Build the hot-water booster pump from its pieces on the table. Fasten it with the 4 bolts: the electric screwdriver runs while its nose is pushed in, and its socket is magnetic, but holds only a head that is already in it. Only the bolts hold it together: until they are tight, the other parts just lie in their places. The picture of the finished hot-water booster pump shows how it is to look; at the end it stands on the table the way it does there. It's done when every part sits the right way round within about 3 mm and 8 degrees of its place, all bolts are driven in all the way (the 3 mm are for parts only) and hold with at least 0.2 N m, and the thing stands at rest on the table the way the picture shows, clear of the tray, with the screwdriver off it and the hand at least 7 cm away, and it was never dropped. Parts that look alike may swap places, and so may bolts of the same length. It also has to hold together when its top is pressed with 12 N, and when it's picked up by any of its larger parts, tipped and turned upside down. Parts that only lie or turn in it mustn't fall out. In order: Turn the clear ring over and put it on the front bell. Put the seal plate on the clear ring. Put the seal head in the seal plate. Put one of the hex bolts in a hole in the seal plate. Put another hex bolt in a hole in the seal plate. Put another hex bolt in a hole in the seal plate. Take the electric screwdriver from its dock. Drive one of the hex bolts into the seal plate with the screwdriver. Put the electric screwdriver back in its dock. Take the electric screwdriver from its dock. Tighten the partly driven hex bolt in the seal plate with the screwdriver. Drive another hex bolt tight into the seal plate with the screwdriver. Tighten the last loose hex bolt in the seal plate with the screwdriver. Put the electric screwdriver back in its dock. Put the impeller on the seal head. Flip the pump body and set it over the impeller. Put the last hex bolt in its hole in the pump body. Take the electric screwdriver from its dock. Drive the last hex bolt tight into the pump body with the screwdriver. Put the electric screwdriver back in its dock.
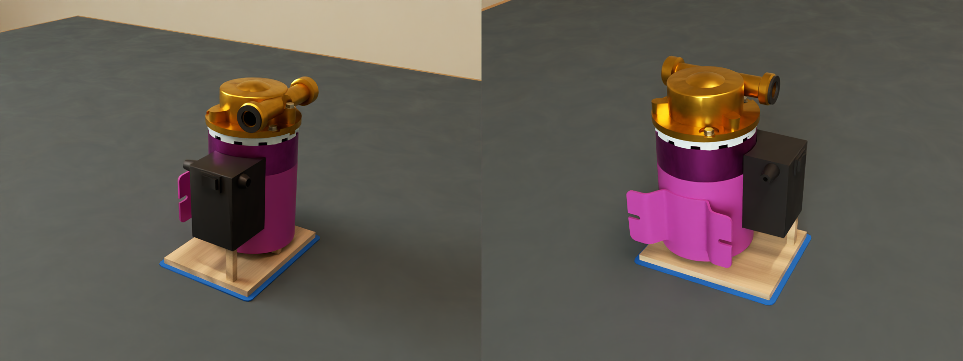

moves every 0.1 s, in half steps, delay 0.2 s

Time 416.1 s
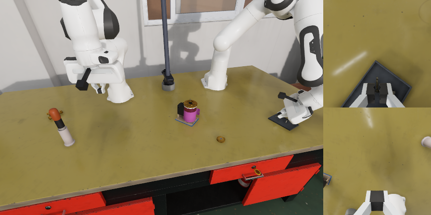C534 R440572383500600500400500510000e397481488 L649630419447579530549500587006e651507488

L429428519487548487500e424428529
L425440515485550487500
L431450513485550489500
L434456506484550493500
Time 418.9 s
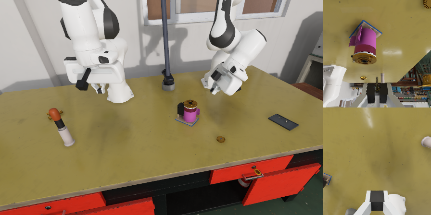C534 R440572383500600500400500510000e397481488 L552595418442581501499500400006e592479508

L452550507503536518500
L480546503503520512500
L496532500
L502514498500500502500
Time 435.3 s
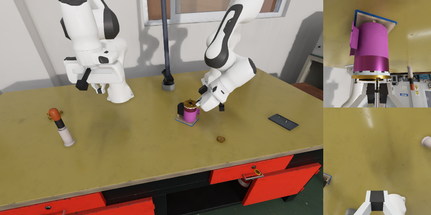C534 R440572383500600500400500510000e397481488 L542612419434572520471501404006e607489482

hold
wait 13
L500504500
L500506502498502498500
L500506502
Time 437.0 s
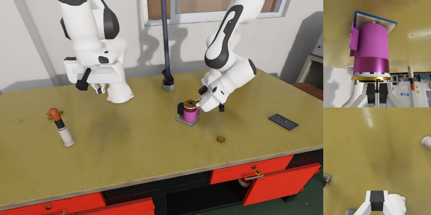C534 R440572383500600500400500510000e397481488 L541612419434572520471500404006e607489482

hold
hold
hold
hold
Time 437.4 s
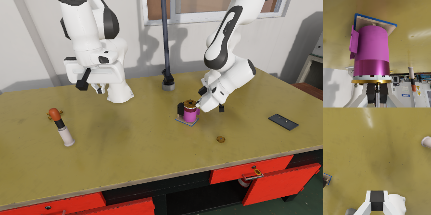C534 R440572383500600500400500510000e397481488 L541613420435573520470500404006e607489482

hold
hold
hold
hold
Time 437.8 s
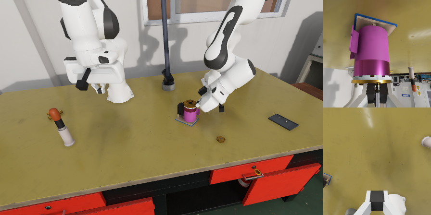C534 R440572383500600500400500510000e397481488 L541613420435573520470500404006e607489482

hold
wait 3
L500500500500500500508
hold
hold
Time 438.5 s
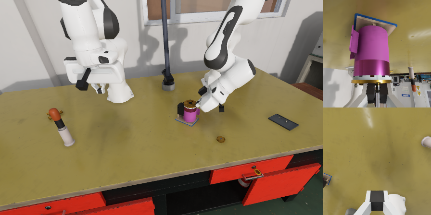C534 R440572383500600500400500510000e397481488 L541613420435573520470500404006e607489482

hold
hold
hold
hold
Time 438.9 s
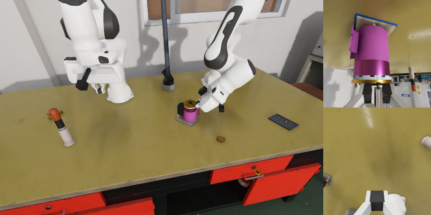C534 R440572383500600500400500510000e397481488 L541613420435573520470500404014e607489482

hold
hold
hold
hold
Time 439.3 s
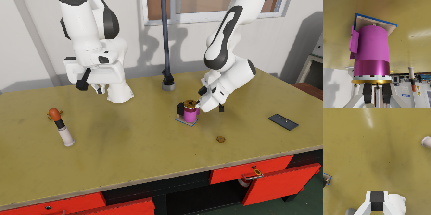C534 R440572383500600500400500510000e397481488 L541613420435573520470500404014e607489482

hold
hold
hold
hold
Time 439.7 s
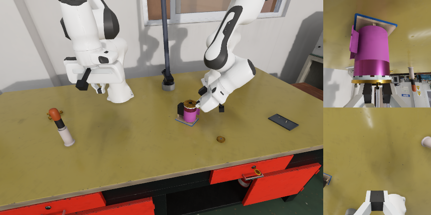C534 R440572383500600500400500510000e397481488 L541613420435573520470500404014e607489482

hold
hold
hold
hold
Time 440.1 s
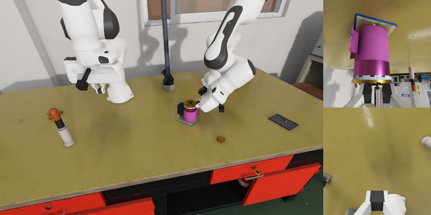C534 R440572383500600500400500510000e397481488 L541613420435573520470500404014e607489482

hold
hold
hold
hold
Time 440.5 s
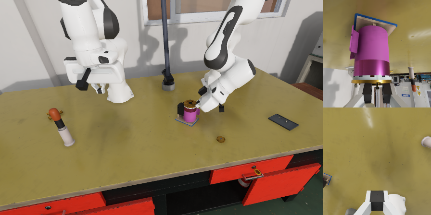C534 R440572383500600500400500510000e397481488 L541613420435573520470500404014e607489482

hold
hold
hold
hold
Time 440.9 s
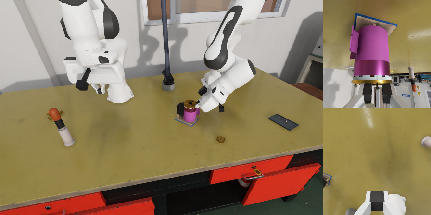C534 R440572383500600500400500510000e397481488 L541613420435573520470500404014e607489482

hold
hold
hold
hold
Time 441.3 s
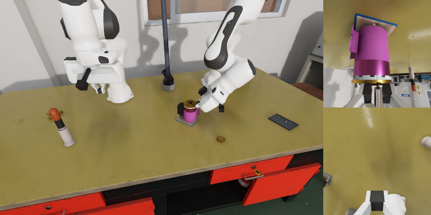C534 R440572383500600500400500510000e397481488 L541613420435573520470500404014e607489482

hold
hold
hold
hold
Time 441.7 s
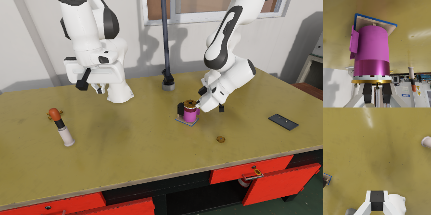C534 R440572383500600500400500510000e397481488 L541613420435573520470500404014e607489482

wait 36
L504494500
L514482495
L533470490500500496500
L559464484497502488500
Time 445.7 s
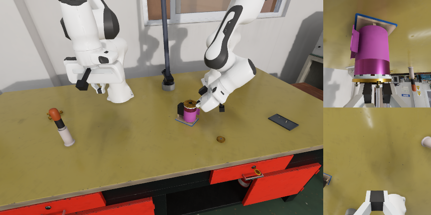C534 R440572383500600500400500510000e397481488 L543612419435573520470500404014e606488483

L583468480497504478500
L597484480496504472500
L605504483496504466503
L607520487497506458500
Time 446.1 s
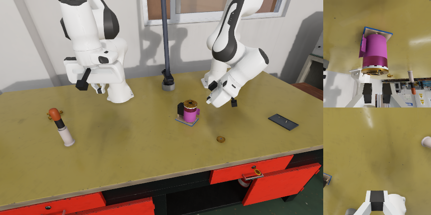C534 R440572383500600500400500510000e397481488 L559605415446582519469502405014e604484492

L606528491499508452500
L604528495501510450495
L600526501500512446500
L596524504496514444500
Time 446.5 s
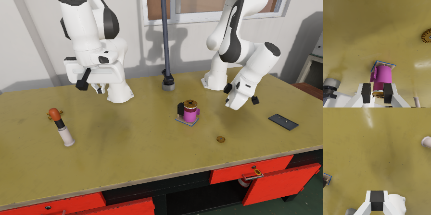C534 R440572383500600500400500510000e397481488 L582610413477595521465512407017e605484492

L595522508492516446500
L601520511489518451500
L605520513481518453500
L605518517473518460500
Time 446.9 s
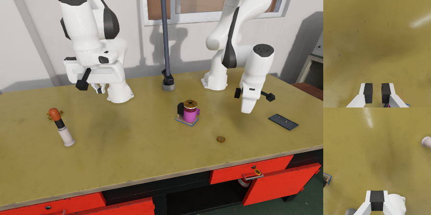C534 R440572383500600500400500510000e397481488 L603615415516597517462522410012e605484492

L600518519470518470503
L597516516468516478500
L597516514471512482500
L601514513475510484495
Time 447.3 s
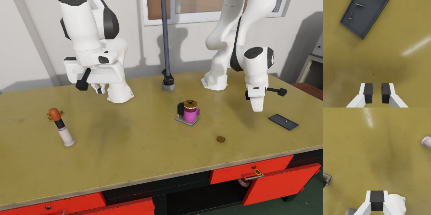C534 R440572383500600500400500510000e397481488 L625618418539592493455512412015e608483494

L605516515477508484500
L601526515479508483500
L589538512483506483500
L559550510487504485500
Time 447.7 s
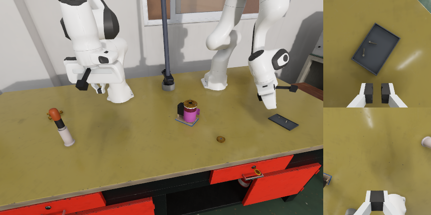C534 R440572383500600500400500510000e397481488 L647622421549583473450502413010e616486491

L530554506491504489500
L510546503497502492500
L502532502
L498516500
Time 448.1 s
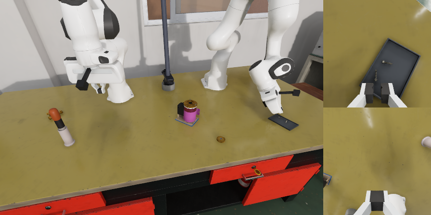C534 R440572383500600500400500510000e397481488 L656633423554577467448500415010e623492484

hold
hold
hold
hold
hold
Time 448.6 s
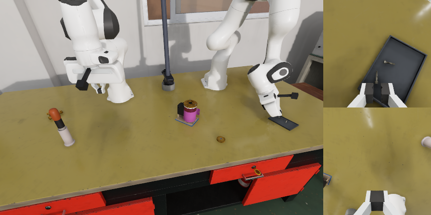C534 R440572383500600500400500510000e397481488 L656635423555577467448500414010e623493482

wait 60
L502502500
L508512497498504500500
L512524495498508498500
L512524495498506498500
L506512496
hold
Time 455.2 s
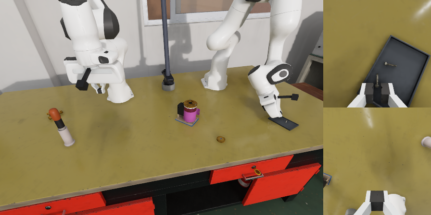C534 R440572383500600500400500510000e397481488 L658638422554576464445500416010e626496479

hold
hold
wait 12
L500500500500502500497
hold
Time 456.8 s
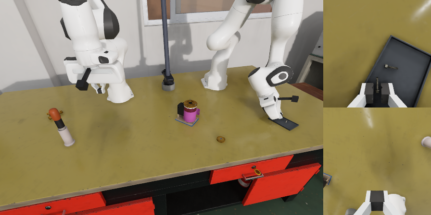C534 R440572383500600500400500510000e397481488 L658639422554576464445500417010e626496479

L500500500500500500497
hold
hold
hold
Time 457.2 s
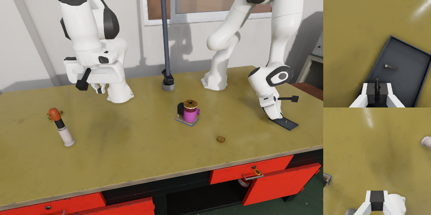C534 R440572383500600500400500510000e397481488 L658639422554576463444500417006e626496479

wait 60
L500492500
L498476500
L486456497502506504500
L463438490507516508500
L443432484511522509500
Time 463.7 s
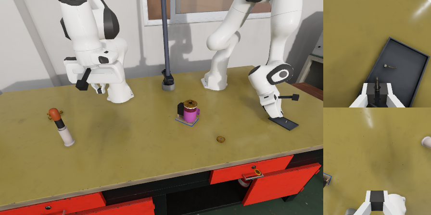C534 R440572383500600500400500510000e397481488 L657634422553577463443500418006e624493482

L422440479513526509500
L410452476513528507500
L404462476514530501500
L402468478518532497500
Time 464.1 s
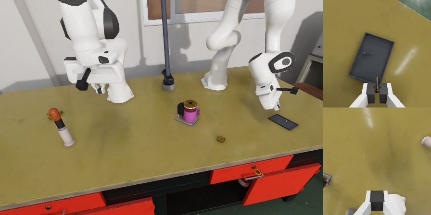C534 R440572383500600500400500510000e397481488 L641621418541583461429503430006e615486491

L399472483522534493500
L399476487525534488500
L401480493529536486500
L408482498533534484500
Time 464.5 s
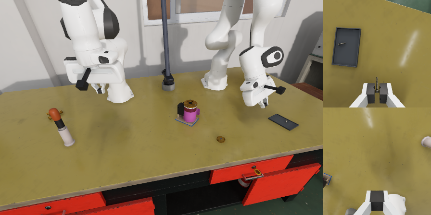C534 R440572383500600500400500510000e397481488 L619615414537586466414517452006e607482496

L412484504537532484500
L414488510541530487500
L417492512545528491500
L419492511546526497500
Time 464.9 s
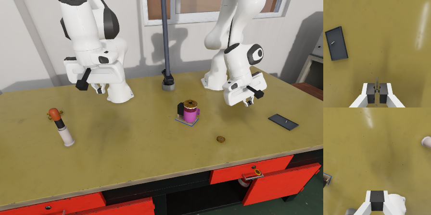C534 R440572383500600500400500510000e397481488 L600612414540590481409537482006e599481499

L421492511546526501500
L421490511546526505500
L419490513547526509500
L421488513547526509500
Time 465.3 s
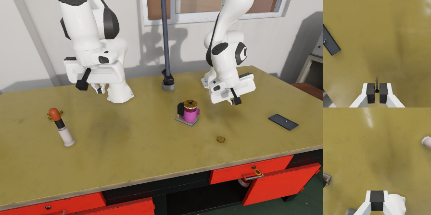C534 R440572383500600500400500510000e397481488 L583610417539592505409538515006e595482496

L419486513545528511500
L417482512543530511500
L412476510541532509500
L406470506537532508500
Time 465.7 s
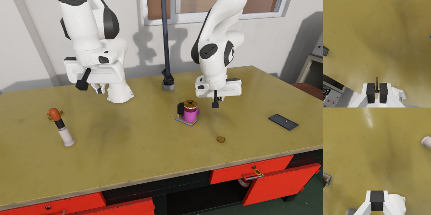C534 R440572383500600500400500510000e397481488 L565607420536589527413521545006e592486488

L402466505532532504500
L400470501528534500500
L399476495524532496500
L407490492520530493500
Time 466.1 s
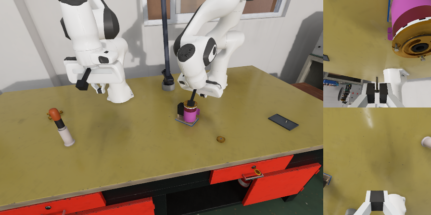C534 R440572383500600500400500510000e397481488 L543600422541582539428503569006e587492479

L421512493515530487500
L446530496511524487500
L476538496505512492500
L498532494500504496500
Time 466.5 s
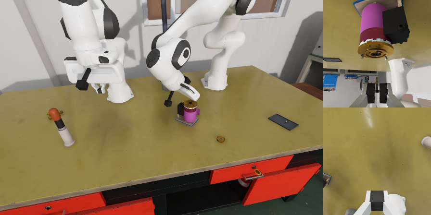C534 R440572383500600500400500510000e397481488 L526601421555574539444498583006e576504468

hold
hold
hold
hold
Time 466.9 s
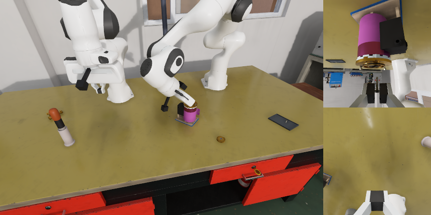C534 R440572383500600500400500510000e397481488 L525605420557573538446498584006e575507466

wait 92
L500502500
L500516500
L502532502502500500500
L504536504502500498500
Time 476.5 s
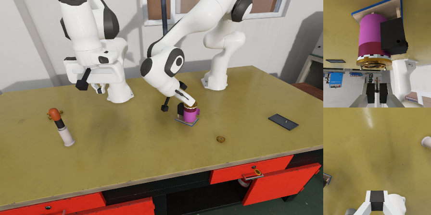C534 R440572383500600500400500510000e397481488 L525606420556573538446499584006e575507466

L502522502
hold
hold
hold
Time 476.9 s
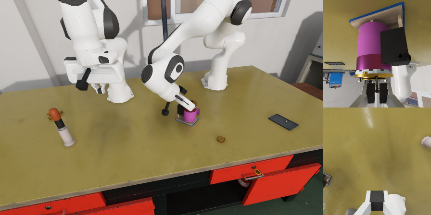C534 R440572383500600500400500510000e397481488 L526611421557573538446499584006e574510464

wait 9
L500502500
L500506500
L500508500498502498500
hold
hold
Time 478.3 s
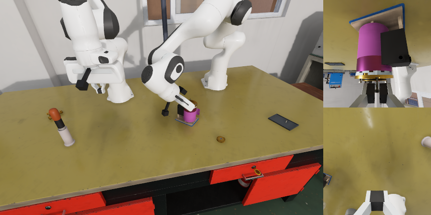C534 R440572383500600500400500510000e397481488 L526612421558573538446499584006e574510464

hold
hold
hold
hold
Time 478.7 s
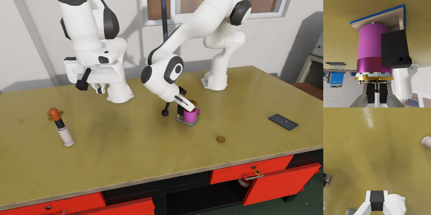C534 R440572383500600500400500510000e397481488 L526612421558573537446500584006e574510464

hold
hold
hold
hold
